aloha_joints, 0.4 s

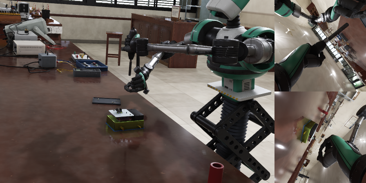R joints 53 61 -70 114 -55 -1 36, 554 -80 119, 95 23 -24, -23 97 2, 0, tips 17 40 106, 19 53 108, 7 45 64, -10 42 57, -21 41 52. L joints 102 28 -97 78 5 45 -6, 584 -115 329, 54 -84 -1, 84 54 4, 0, tips 35 -64 103, 20 -40 66, 5 -38 66, -10 -34 62, -22 -33 58. Torso joints 211. Base. Camera 1105 1400 540, -37 -89 -26, -93 36 8
[1.787, 0.490, -1.688, 1.357, 0.093, 0.785, -0.109, 0.00, 0.035, -0.064, 0.103, 0.020, -0.040, 0.066, 0.005, -0.038, 0.066, -0.010, -0.034, 0.062, -0.022, -0.033, 0.058, 0.926, 1.058, -1.224, 1.991, -0.959, -0.019, 0.622, 0.00, 0.017, 0.040, 0.106, 0.019, 0.053, 0.108, 0.007, 0.045, 0.064, -0.010, 0.042, 0.057, -0.021, 0.041, 0.052, 0.211, 0.000, 0.000, 0.000]

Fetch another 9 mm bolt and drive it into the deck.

[1.794, 0.725, -1.632, 1.750, 0.145, 0.590, -0.079, 0.00, 0.034, -0.065, 0.102, 0.021, -0.046, 0.059, 0.005, -0.046, 0.060, -0.010, -0.042, 0.055, -0.022, -0.040, 0.049, 0.921, 1.056, -1.220, 1.989, -0.961, -0.018, 0.621, 0.00, 0.018, 0.044, 0.104, 0.020, 0.049, 0.106, 0.007, 0.045, 0.064, -0.010, 0.042, 0.057, -0.021, 0.041, 0.053, 0.211, 0.000, 0.000, 0.000]
